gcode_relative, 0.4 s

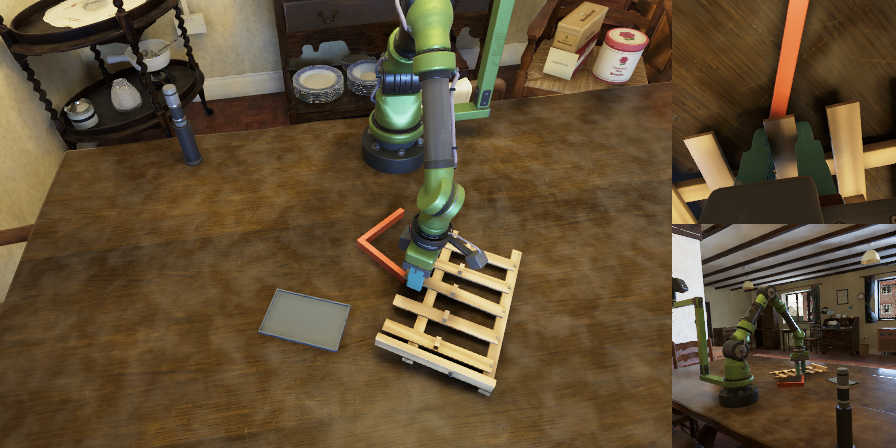R 400 -47 787, -4 -6 -100, -82 57 0, 22. Camera 884 -242 1508, -66 6 -74, 14 99 -4

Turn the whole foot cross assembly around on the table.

G91 G1 X-3.5 Y-1.4 Z0.3 A0.0 B0.0 C0.0 S0.3
